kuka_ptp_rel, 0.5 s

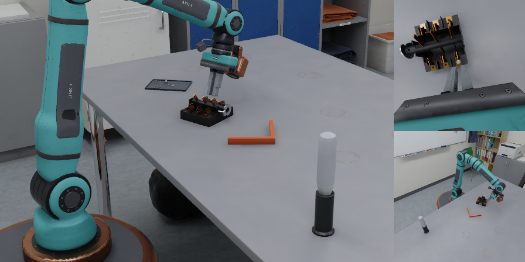R joints 24 6 110 -5 83 -12, 551 -235 54, -34 7 -94, 18 98 1, 10. Base. Camera -1161 -1178 764, 79 47 -40, 49 -87 -3

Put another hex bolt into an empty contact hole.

PTP_REL {A1 -2.14, A2 -3.37, A3 0.62, A4 0.36, A5 -3.81, A6 -4.66}
GRIP(13.8)
